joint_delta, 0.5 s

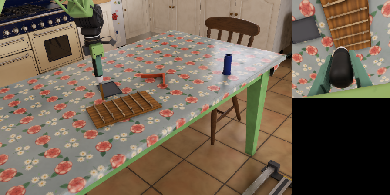R joints -2 45 86 0 49 51, 955 34 181, 0 0 -100, -75 -66 0, 36. Torso joints 609. Base. Camera 28 -458 633, 83 26 -50, 25 -96 -7

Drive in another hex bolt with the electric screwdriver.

R500499500500500500464 B500500500
